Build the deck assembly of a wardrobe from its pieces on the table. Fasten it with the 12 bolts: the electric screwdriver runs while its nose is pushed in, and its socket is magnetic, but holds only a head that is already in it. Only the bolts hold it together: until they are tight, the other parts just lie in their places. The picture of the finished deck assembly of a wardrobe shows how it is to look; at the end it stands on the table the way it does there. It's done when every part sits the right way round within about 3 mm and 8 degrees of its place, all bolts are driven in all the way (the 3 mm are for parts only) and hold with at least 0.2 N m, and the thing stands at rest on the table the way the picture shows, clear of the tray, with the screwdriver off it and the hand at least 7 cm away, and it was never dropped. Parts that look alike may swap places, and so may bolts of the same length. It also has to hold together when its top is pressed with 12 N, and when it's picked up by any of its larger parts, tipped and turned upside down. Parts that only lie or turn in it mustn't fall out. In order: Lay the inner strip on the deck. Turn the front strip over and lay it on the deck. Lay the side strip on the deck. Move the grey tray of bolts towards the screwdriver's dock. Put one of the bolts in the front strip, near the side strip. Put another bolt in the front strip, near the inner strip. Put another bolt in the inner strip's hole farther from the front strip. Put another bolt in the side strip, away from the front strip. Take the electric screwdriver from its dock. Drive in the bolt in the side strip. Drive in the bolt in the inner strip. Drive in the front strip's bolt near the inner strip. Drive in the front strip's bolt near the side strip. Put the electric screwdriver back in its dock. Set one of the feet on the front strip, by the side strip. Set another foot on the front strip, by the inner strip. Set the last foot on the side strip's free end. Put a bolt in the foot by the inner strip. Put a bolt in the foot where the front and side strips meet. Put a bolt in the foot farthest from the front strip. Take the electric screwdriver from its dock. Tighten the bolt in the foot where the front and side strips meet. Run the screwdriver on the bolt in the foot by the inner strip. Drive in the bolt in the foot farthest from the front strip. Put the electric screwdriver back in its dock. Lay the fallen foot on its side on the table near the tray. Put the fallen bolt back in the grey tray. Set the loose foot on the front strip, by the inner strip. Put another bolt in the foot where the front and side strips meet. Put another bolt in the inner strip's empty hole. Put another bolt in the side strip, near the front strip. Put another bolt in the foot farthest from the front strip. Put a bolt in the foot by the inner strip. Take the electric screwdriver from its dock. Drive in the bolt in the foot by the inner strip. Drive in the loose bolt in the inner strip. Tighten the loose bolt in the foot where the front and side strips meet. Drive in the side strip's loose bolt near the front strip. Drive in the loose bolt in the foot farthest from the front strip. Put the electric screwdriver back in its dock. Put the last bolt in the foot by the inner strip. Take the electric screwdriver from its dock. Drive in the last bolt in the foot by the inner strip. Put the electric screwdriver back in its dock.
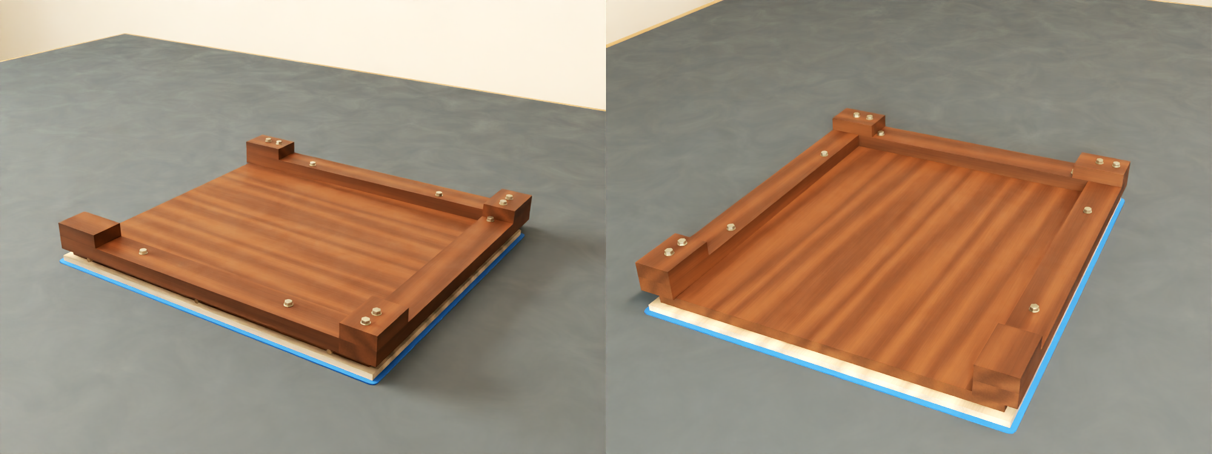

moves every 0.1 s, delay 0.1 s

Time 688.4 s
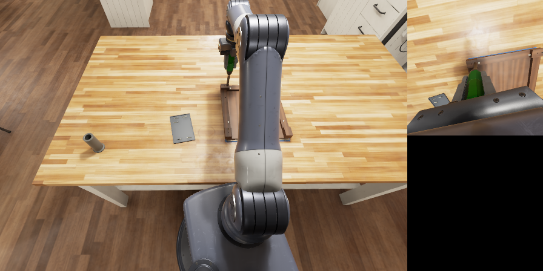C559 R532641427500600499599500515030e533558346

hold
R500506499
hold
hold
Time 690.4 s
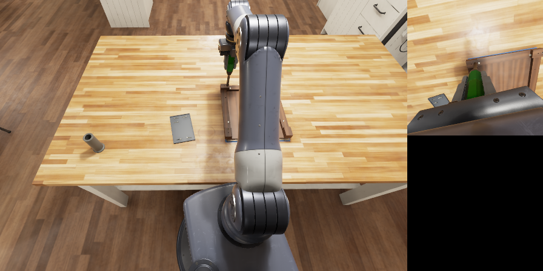C559 R532642427500600500599500515030e533558346

hold
hold
hold
hold
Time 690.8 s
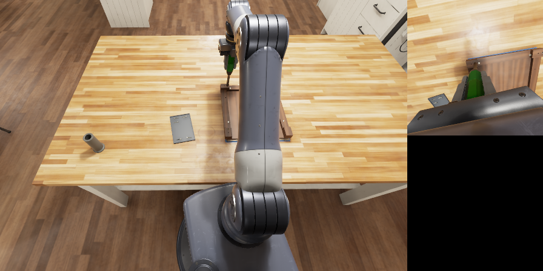C559 R532642427500600500599500515030e533558346

hold
hold
hold
hold
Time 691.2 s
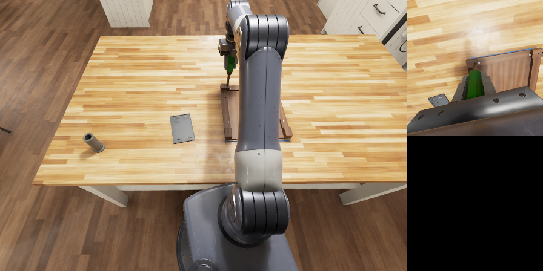C559 R532642427500600500599500515029e533558346

hold
hold
hold
hold
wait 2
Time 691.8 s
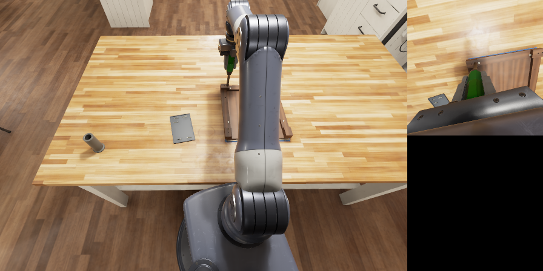C559 R532642427500600500599500515030e533558346

hold
hold
hold
hold
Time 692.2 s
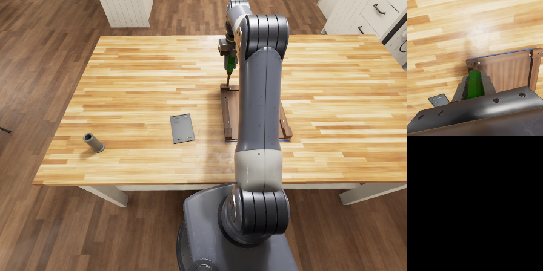C559 R532642427500600500599500515030e533558346

hold
hold
hold
hold
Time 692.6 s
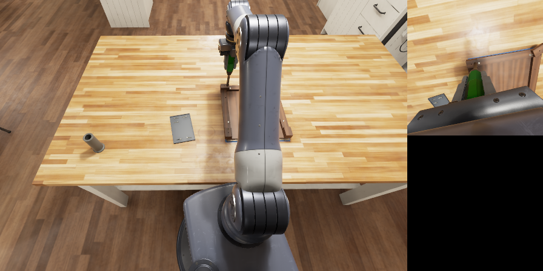C559 R532642427500600500599500515030e533558346

hold
hold
hold
hold
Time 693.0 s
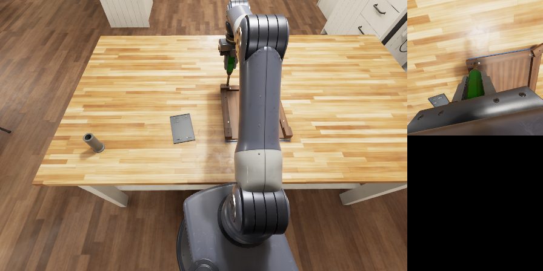C559 R532642427500600500599500515030e533558346

hold
hold
hold
hold
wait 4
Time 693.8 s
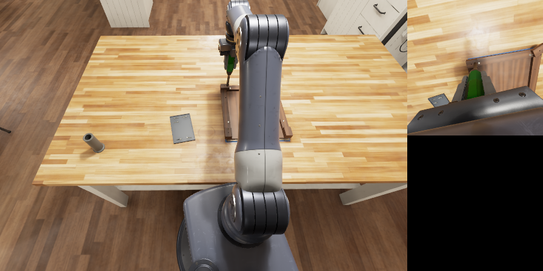C559 R532642427500600500599500515030e533558346

hold
hold
hold
hold
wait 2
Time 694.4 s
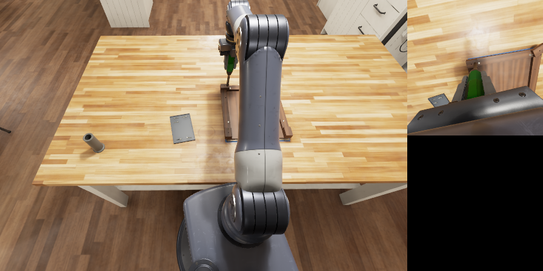C559 R532642427500600500599500515030e533558346

hold
hold
hold
hold
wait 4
